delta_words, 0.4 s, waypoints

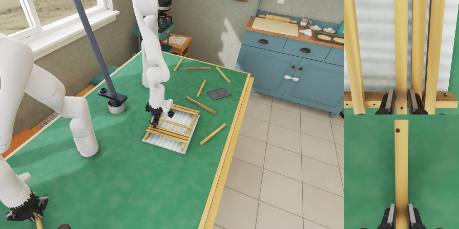R -464 832 328, 1 100 0, 83 -1 56, 15. L -45 817 818, -3 100 1, -33 0 -94, 19. Camera 889, 4 67 74, 100 -5 0

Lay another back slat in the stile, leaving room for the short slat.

R right 41 up 75 away 33 tipaway 8 ccw 22 tipright 5 close 3 L right 1 up 19 open 1
